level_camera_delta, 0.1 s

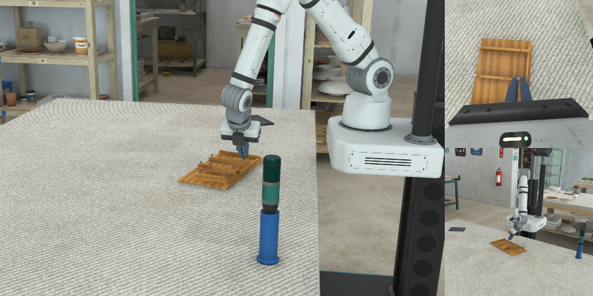R 71 519 1626, 12 87 48, 97 0 -26, 6. Base. Camera 1335, 0 30 95, 100 -1 0

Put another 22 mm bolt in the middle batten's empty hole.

R499502499500500500494 B500500500
